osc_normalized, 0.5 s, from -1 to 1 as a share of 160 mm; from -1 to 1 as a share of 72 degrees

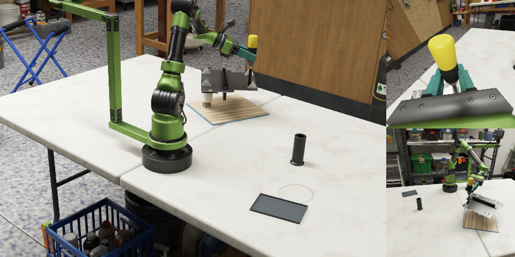R 493 20 1017, 59 -70 -40, -76 -65 0, 35. Camera -1131 -1054 1618, 69 58 -43, 65 -76 3

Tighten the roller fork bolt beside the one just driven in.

[0.003, -0.002, 0.048, 0.000, 0.000, 0.000, 0.48]
